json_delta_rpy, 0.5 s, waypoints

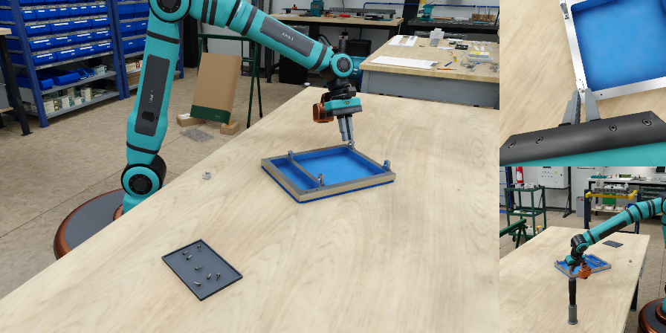R 734 172 56, 29 -33 -90, -74 -67 0, 10. Base. Camera 812 -1023 518, -29 85 -44, 94 33 0

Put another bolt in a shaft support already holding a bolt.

{"arm": {"position": {"x": -49.4, "y": -180.8, "z": 31.9}, "rotation": {"roll": 16.5, "pitch": 14.5, "yaw": -17.6}, "grip": 0.11}}
